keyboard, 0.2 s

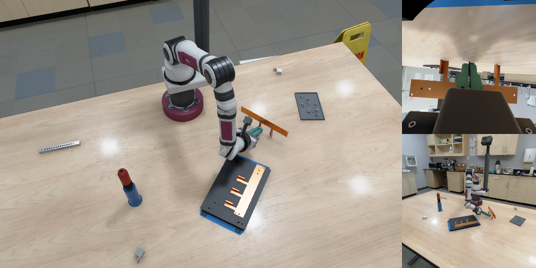R 203 953 704, 54 50 68, -78 0 62, 2. Camera 972, -2 81 59, 100 2 0

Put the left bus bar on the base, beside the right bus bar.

> r12 s4 k2 l2 x2
